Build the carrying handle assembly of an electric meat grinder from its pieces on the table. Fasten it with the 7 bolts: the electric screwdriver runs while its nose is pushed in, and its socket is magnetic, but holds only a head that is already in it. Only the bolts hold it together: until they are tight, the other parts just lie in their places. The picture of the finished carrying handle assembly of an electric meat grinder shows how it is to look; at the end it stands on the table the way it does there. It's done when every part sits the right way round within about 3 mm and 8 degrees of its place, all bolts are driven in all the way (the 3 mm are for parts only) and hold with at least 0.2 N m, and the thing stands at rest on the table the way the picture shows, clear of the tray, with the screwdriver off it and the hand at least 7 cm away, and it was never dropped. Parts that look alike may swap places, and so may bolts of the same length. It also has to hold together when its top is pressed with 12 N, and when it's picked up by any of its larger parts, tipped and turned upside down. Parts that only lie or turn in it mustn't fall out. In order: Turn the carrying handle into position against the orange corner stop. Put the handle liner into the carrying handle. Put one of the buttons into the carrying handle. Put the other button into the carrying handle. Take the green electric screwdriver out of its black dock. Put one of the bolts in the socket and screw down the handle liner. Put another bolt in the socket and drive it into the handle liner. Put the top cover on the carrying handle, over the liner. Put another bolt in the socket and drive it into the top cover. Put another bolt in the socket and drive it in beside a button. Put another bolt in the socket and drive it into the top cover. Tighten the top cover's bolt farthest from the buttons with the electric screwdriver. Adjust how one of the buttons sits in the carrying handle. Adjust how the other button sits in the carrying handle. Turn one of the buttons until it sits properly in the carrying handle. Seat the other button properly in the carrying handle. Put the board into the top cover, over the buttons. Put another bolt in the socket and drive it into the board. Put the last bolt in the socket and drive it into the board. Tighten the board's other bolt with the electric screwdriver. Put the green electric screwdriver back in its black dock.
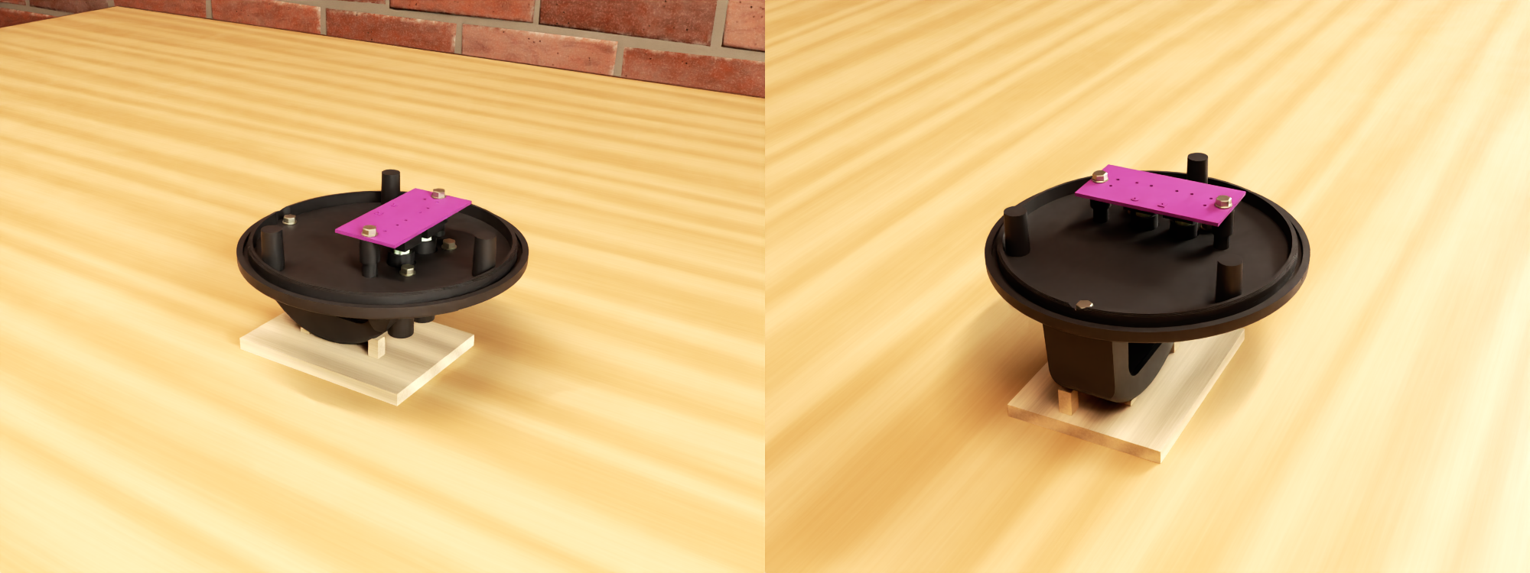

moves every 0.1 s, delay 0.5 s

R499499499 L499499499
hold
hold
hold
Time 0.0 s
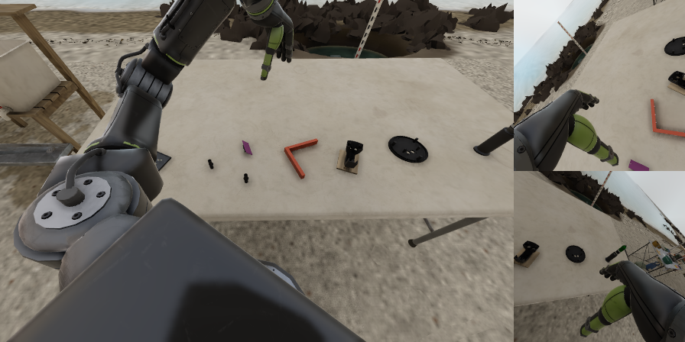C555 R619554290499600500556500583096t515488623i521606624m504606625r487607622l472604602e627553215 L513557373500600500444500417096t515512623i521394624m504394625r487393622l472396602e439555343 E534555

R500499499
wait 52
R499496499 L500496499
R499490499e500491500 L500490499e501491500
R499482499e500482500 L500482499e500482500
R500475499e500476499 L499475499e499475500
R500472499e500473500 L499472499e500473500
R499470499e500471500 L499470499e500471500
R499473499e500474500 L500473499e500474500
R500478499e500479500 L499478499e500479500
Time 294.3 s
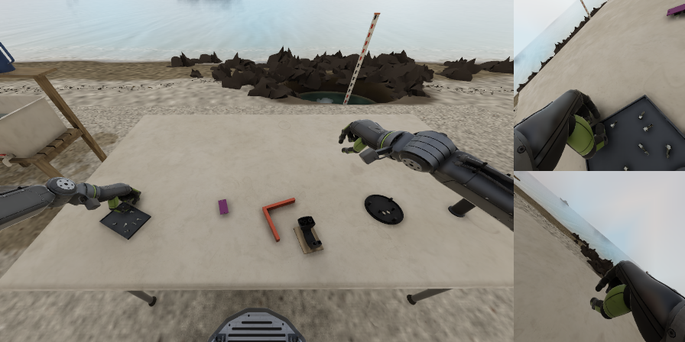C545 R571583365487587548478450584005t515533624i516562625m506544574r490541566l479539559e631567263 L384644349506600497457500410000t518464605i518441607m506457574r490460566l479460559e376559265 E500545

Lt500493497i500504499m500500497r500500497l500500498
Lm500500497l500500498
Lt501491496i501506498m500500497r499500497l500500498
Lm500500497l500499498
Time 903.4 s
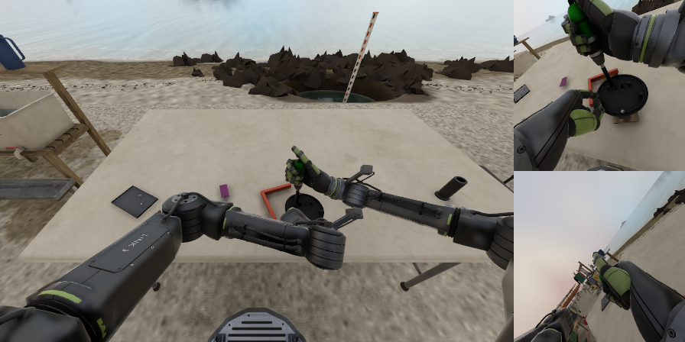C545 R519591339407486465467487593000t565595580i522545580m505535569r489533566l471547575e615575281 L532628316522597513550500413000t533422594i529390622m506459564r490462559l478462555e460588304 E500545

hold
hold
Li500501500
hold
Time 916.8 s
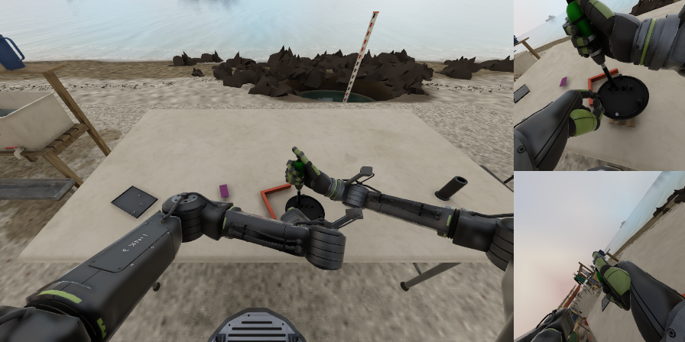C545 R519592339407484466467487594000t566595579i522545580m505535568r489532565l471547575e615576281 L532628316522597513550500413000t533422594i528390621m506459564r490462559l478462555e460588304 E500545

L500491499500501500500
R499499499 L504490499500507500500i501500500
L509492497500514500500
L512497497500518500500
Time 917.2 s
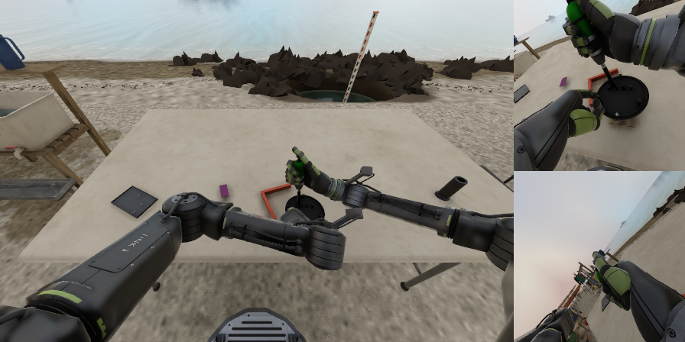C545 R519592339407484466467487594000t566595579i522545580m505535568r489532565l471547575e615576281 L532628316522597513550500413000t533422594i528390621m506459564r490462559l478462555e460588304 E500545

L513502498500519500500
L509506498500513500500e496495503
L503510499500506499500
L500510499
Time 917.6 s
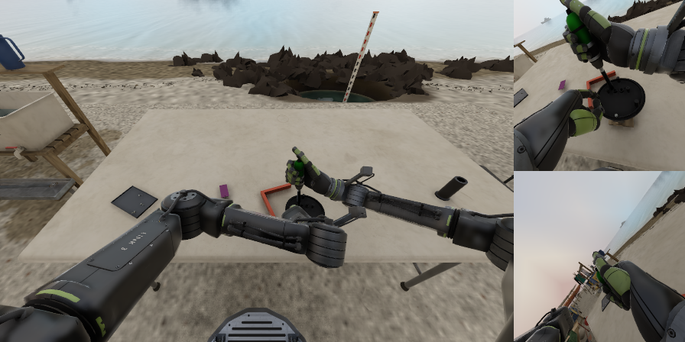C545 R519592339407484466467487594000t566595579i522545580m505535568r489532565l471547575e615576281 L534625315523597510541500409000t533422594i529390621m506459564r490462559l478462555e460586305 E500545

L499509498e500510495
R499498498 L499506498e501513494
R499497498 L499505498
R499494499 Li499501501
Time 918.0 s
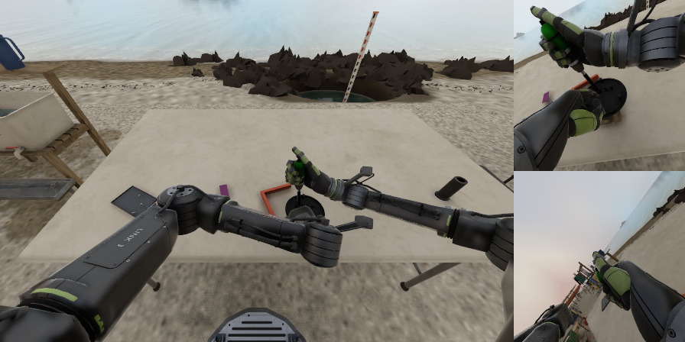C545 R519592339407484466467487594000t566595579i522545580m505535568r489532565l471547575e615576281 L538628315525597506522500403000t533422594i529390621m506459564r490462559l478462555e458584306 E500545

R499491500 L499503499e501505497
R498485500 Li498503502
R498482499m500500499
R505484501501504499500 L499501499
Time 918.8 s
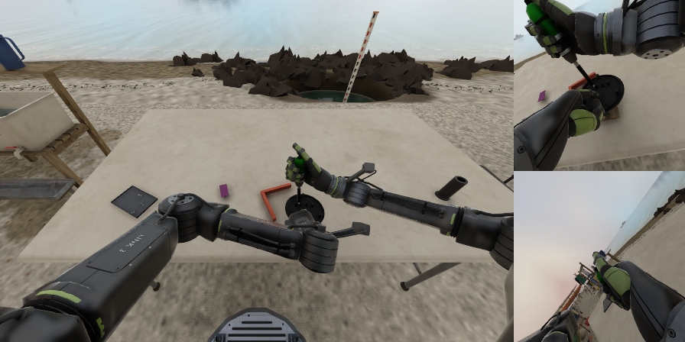C544 R516585340407484466468487594000t565595579i522545580m505535568r489532565l471547575e614572281 L536629316525596507522501402000t533422594i530387621m506459564r490462559l478462555e455587306 E500545

R545490511502527501500 L480470499i501501500e487484509
R544490512503527501500 L480479499
R544489513504527501500e509496477 L487488500i501499500e491488506
R544490513503527502500 L494495500i500499500
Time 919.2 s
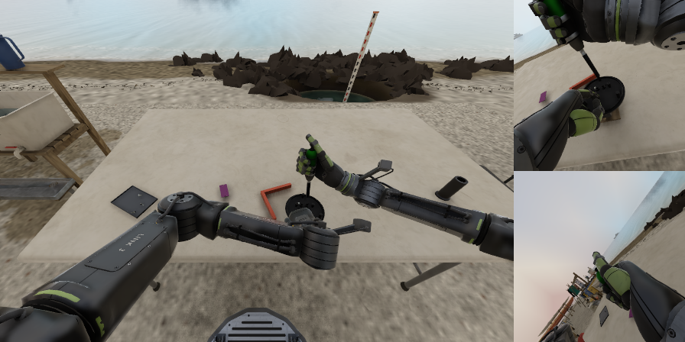C544 R528580344402483487489485598000t565595579i522545580m505535568r489532565l471547575e620571271 L536624316525597506522500402000t533422594i528390622m506459564r490462559l478462555e455585307 E500545

R543489513503527502500 L498498499
R543490513503527501500
R543490513504527500500
R543491514504527500500
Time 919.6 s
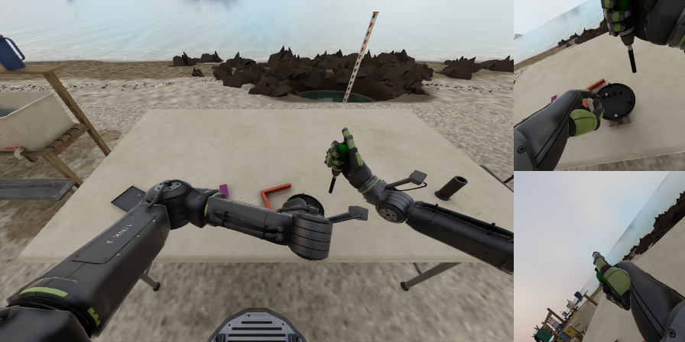C545 R550578350405481525528481594000t565595579i522545580m505535568r489532565l471547575e628572257 L531617315525597506522500403000t533422594i529391622m506459564r490462559l478462555e452581309 E500545

R542492514503527500500
R533492511503522500500
R522494508502515499500
R510496504501508500500
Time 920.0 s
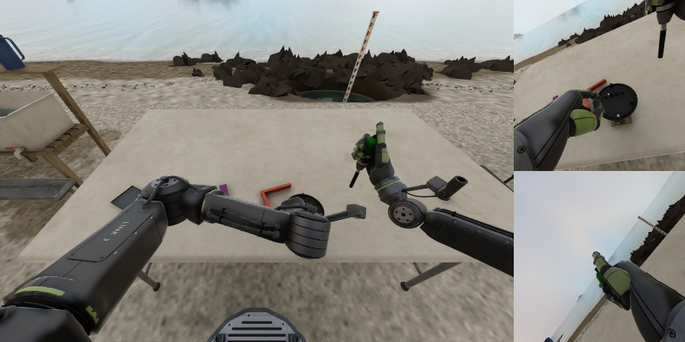C544 R567572358422477559563478575000t565595579i522545580m505535568r489532565l471547575e627569253 L529615316525597506522500402000t533422594i529390622m506459564r490462559l478462555e449578311 E500545

R502497501
hold
hold
hold
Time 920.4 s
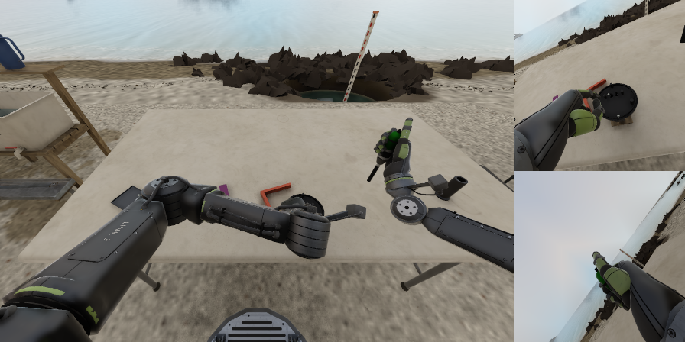C544 R583570364444475579582475551000t565595579i522545580m505535568r489532565l471547575e626570254 L529615316525597506522500402000t533422594i529390622m506459564r490462559l478462555e449578311 E500545

hold
hold
hold
hold
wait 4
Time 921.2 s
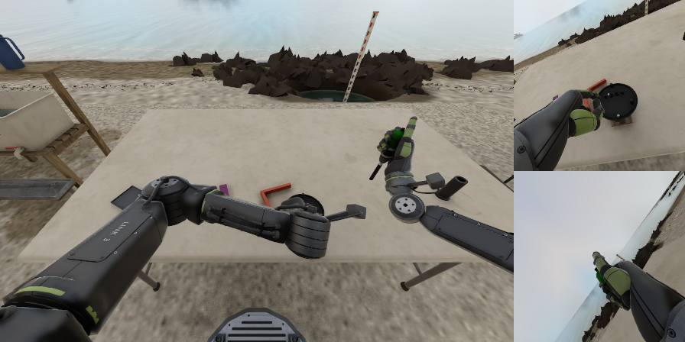C544 R584569364446474580584475549000t565595579i522545580m505535568r489532565l471547575e626571255 L529615316525597506522500402000t533422594i529390622m506459564r490462559l478462555e449578311 E500545

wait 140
R499499499
R499500499
R498504499e500498502
R498509499
R499512499
R499518498
R499521497499500500500
R498524497
R498525498500500500500
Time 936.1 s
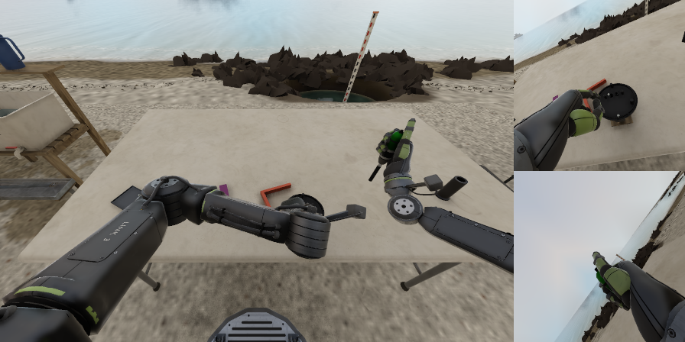C544 R584572365446474580584475549000t565595579i522545580m505535568r489532565l471547575e626571256 L529615316525597506522500402000t533422594i529390622m506459564r490462559l478462555e449578311 E500545

R498524498
R498522498
R499518499499500501500
R500513499
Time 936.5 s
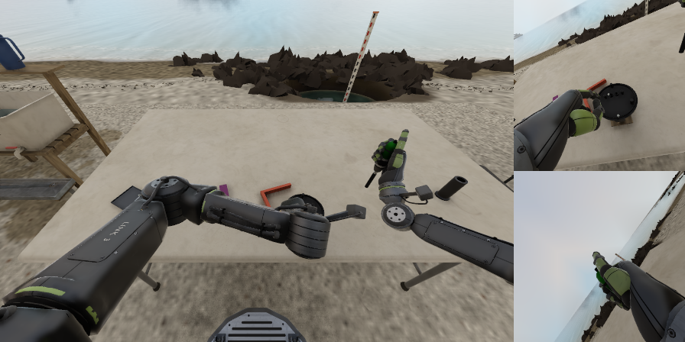C545 R586583363445475580583476549000t565595579i522545580m505535568r489532565l471547575e627577255 L531617315525597506522500403000t533422594i529390622m506459564r490462559l478462555e452580309 E500545

R500507499
R500503499500500499500
R499501499
hold
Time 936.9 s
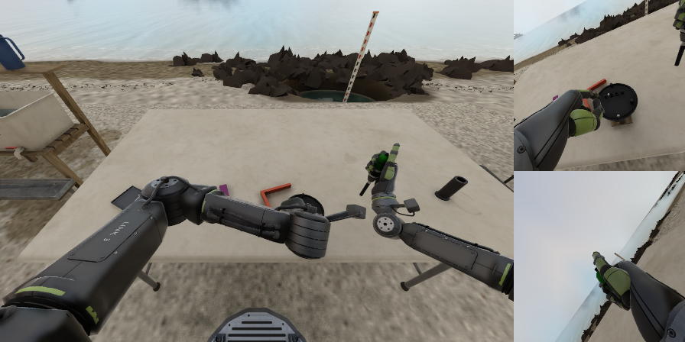C545 R586593362446474580584477549000t565595579i522545580m505535568r489532565l471547575e625582256 L531617315525597506522500403000t533422594i529390622m506459564r490462559l478462555e452580309 E500545

hold
hold
hold
hold
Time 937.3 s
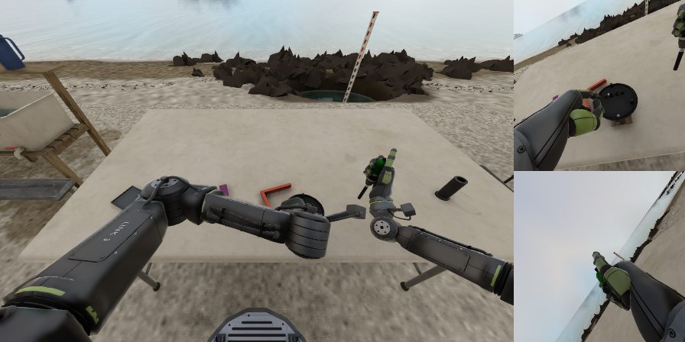C545 R586596362446474580584477550000t565595579i522545580m505535568r489532565l471547575e624584256 L531617315525597506522500403000t533422594i529390622m506459564r490462559l478462555e452580309 E500545

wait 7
R499499499
R499500499
R499502499
R499502499
R499501499
R499501499
R499501499
R499501500
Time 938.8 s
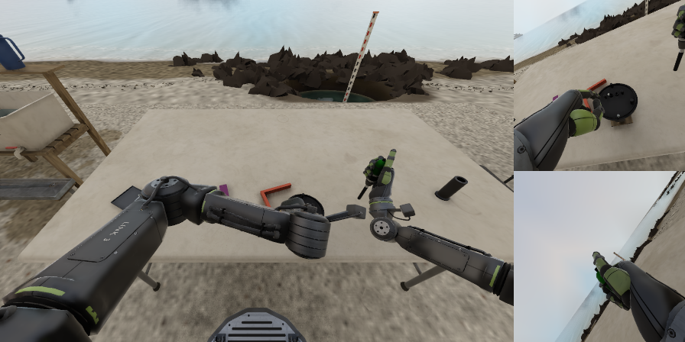C545 R586597362446474580584477549000t565595579i522545580m505535568r489532565l471547575e624584257 L531617315525597506522500403000t533422594i529390622m506459564r490462559l478462555e452580309 E500545

R499501500
R499501499
R499501498
R499501498
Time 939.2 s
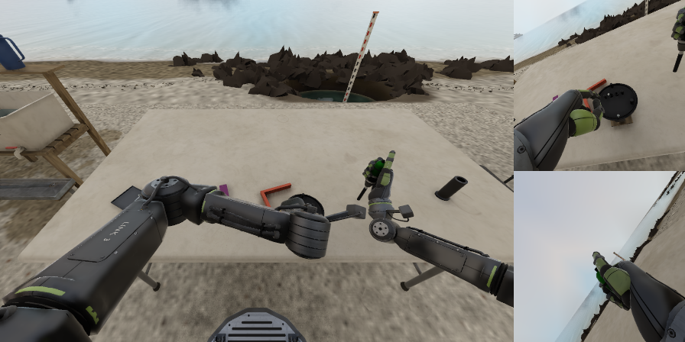C545 R586598362446474580584477550000t565595579i522545580m505535568r489532565l471547575e623585257 L531617315525597506522500403000t533422594i529390622m506459564r490462559l478462555e452580309 E500545

R499501499
R498501499
R498501499
R499502499
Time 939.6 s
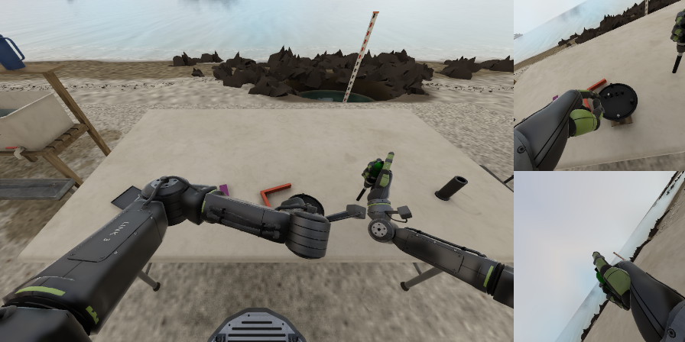C545 R586600362446474580584477550000t565595579i522545580m505535568r489532565l471547575e623585257 L531617315525597506522500403000t533422594i529390622m506459564r490462559l478462555e452580309 E500545

R499502499
R499501499
R499501499
R499501499
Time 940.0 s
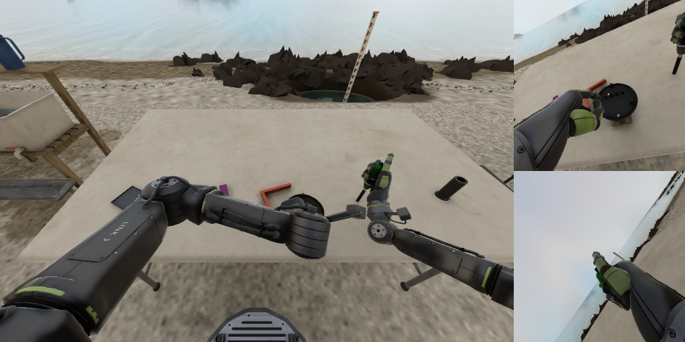C545 R586601362446474580584477549000t565595579i522545580m505535568r489532565l471547575e623586257 L531617315525597506522500403000t533422594i529390622m506459564r490462559l478462555e452580309 E500545

R499501499
R499501499
R499502499
R499502499
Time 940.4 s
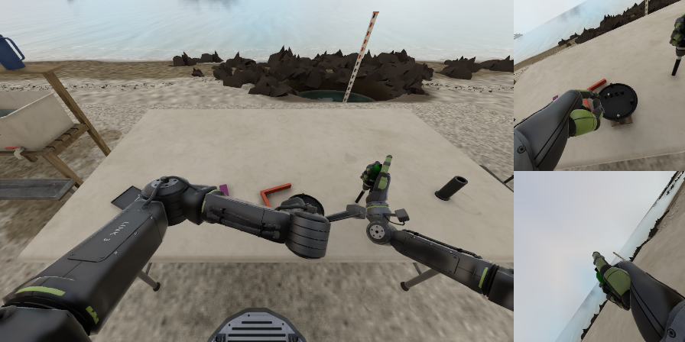C545 R586602362446474580584477549000t565595579i522545580m505535568r489532565l471547575e622587257 L531617315525597506522500403000t533422594i529390622m506459564r490462559l478462555e452580309 E500545

R499502500
R499498499
hold
hold
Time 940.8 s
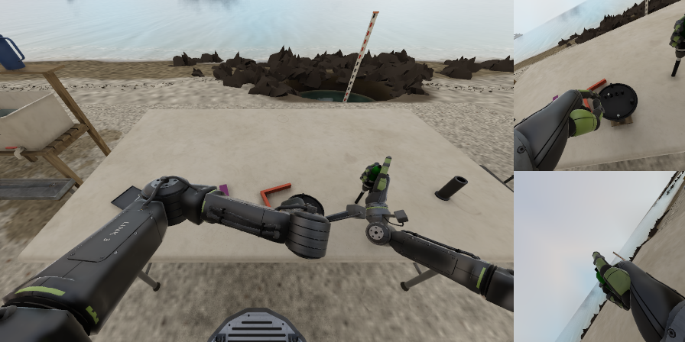C545 R586604362446474580584477550000t565595579i522545580m505535568r489532565l471547575e622588257 L531617315525597506522500403000t533422594i529390622m506459564r490462559l478462555e452580309 E500545

hold
hold
hold
hold
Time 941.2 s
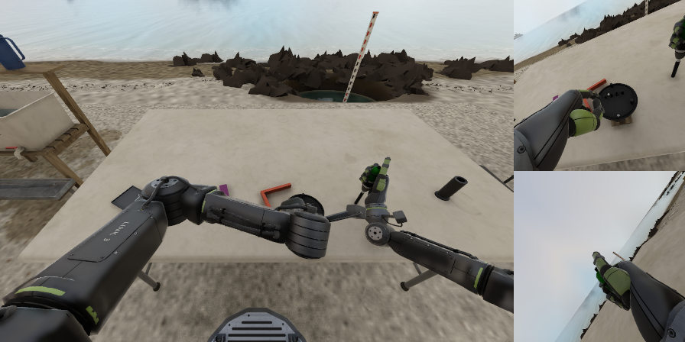C545 R586604362445474580584477550000t565595579i522545580m505535568r489532565l471547575e622588257 L531617315525597506522500403000t533422594i529390622m506459564r490462559l478462555e452580309 E500545

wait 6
R499498500
R500499502498500501500
R501499505496499501500
R501500507495499502500
R502501508494500502500
R502502508493500502500
R503502507494499502500
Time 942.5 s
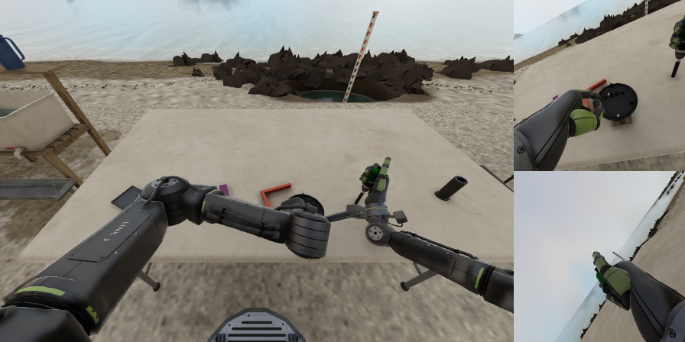C545 R586604363446474580584478550000t565595579i522545580m505535568r489532565l471547575e622588258 L531617315525597506522500403000t533422594i529390622m506459564r490462559l478462555e452580309 E500545

R502501506495499502500
R501501504496500502500
R500500501
hold
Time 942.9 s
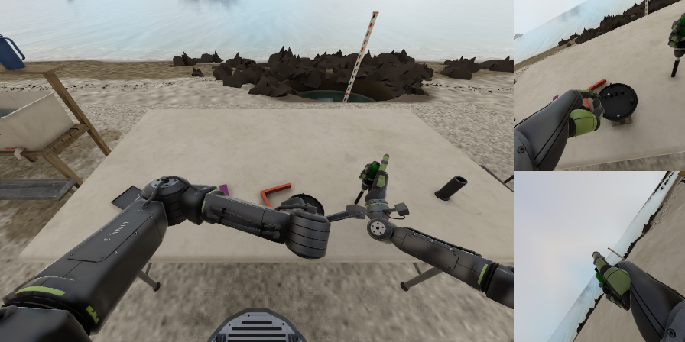C545 R587605367446480582584485552000t565595579i522545580m505535568r489532565l471547575e622586258 L531617315525597506522500403000t533422594i529390622m506459564r490462559l478462555e452580309 E500545

hold
hold
hold
R499500499t499500501i500501501m500502503r500502502l500501501
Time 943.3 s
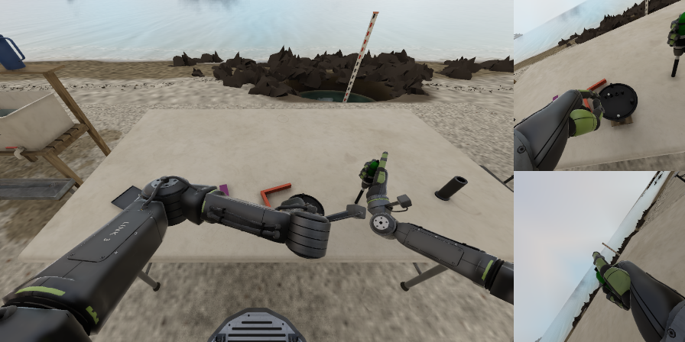C545 R588606369446484582584490553000t565595579i522545580m505535568r489532565l471547575e623585258 L531617315525597506522500403000t533422594i529390622m506459564r490462559l478462555e452580309 E500545

Ri500508508m500509516r500510516l500504504
Ri501516513m500524526r499522525l499506507
Rt499501500i500517511m500530527r499528526l499508507
Ri500513508m500524517r499522516l499506505
Ri501508505m500512508r499511507
Ri502508504m500505503r500504502
Ri502506502l500501500
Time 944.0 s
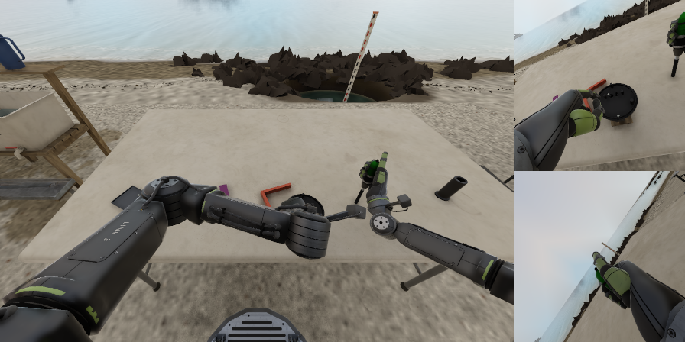C545 R588606369446484582584490554000t565595580i522553589m505544584r489541580l471551579e623585258 L531617315525597506522500403000t533422594i529390622m506459564r490462559l478462555e452580309 E500545

hold
hold
R499498497i500499500
R499497493i500498499
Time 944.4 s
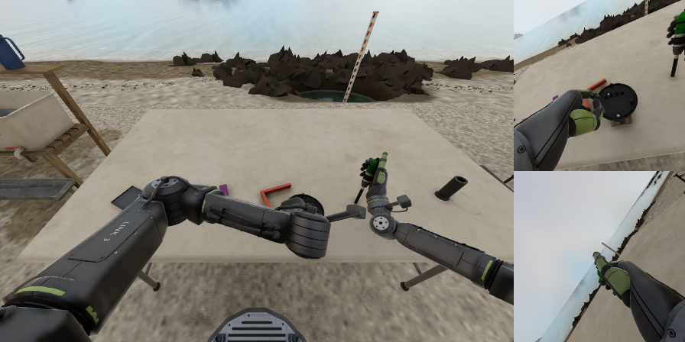C545 R588606369446484582584490553000t564596580i523567598m505567601r488563596l470556584e623585258 L531617315525597506522500403000t533422594i529390622m506459564r490462559l478462555e452580309 E500545

R499497490i499497499
R499498490i499497498
R499498490i499497499
R500498490i499497499
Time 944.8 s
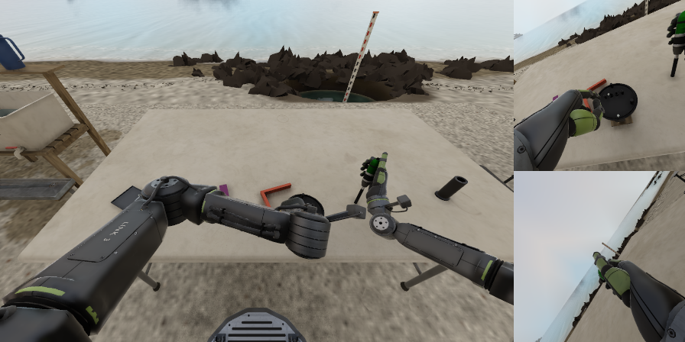C545 R588606368445484582584490554000t564596580i524571599m505569602r488563597l470557584e623585258 L531617315525597506522500403000t533422594i529390622m506459564r490462559l478462555e452580309 E500545

R500498490
R500498490
R500499492i500499499
Rl500499499
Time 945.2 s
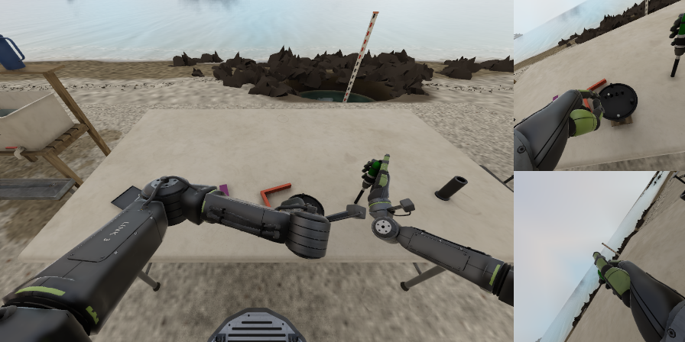C545 R588606365446484582584490553000t564596580i523568597m505569602r488563597l470557584e624584256 L531617315525597506522500403000t533422594i529390622m506459564r490462559l478462555e452580309 E500545

hold
Rt500500501
Ri500501500
Rt499500501
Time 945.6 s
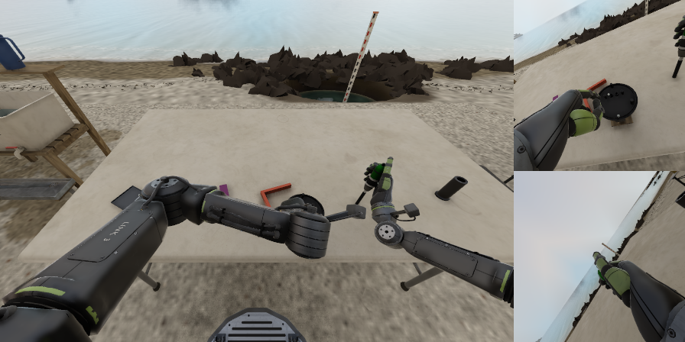C545 R589605361446484582584490553000t565596579i522566597m505569602r488563597l470558584e626582254 L531617315525597506522500403000t533422594i529390622m506459564r490462559l478462555e452580309 E500545

Rt497501500
Rt496501500l500499498
Rt499499500
Rt499499501
Ri500500501
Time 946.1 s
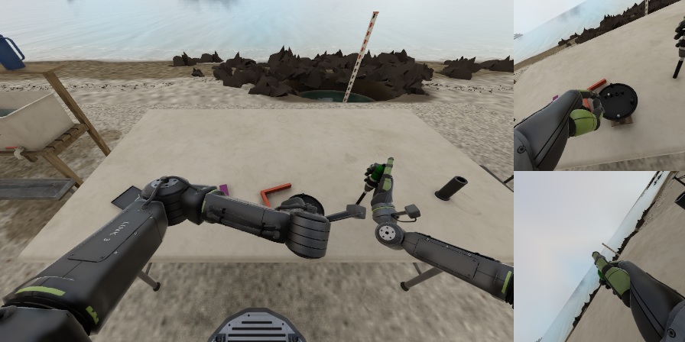C545 R589605361446483582584490553000t566595580i522566596m505569602r488563597l470557584e626582254 L531617315525597506522500403000t533422594i529390622m506459564r490462559l478462555e452580309 E500545

Rt499500500
Rt499501500
hold
Rt499501500
Rt499501500l499500500
R500498498i500500499
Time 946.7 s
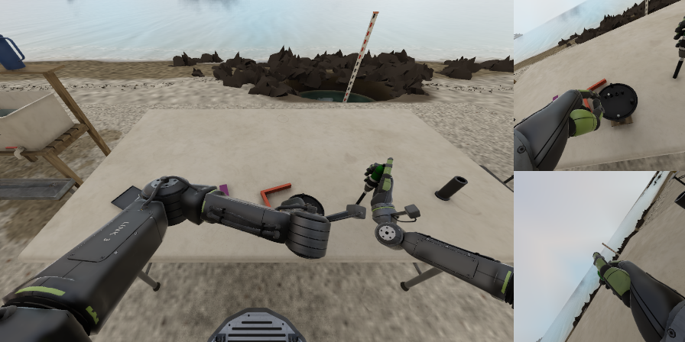C545 R589605361446483582584490553000t564595580i522567597m505569602r488563597l470557583e626582254 L531617315525597506522500403000t533422594i529390622m506459564r490462559l478462555e452580309 E500545

hold
R499498497
R499497496
R500496496i500499500l501500499
R500495497
hold
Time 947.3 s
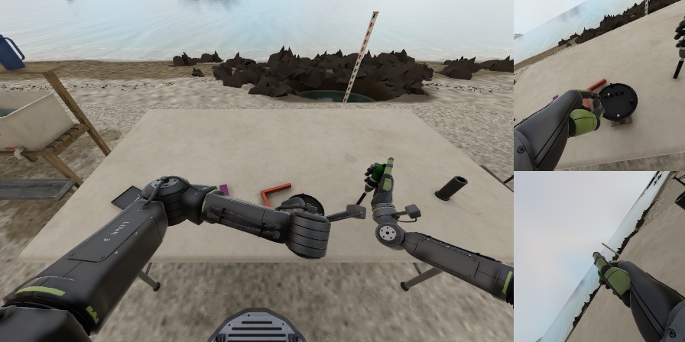C545 R589605361446484582584490553000t564596580i522567597m505569602r488563597l469557584e626582254 L531617315525597506522500403000t533422594i529390622m506459564r490462559l478462555e452580309 E500545

Rt501500500
R499498499
hold
Ri501500501
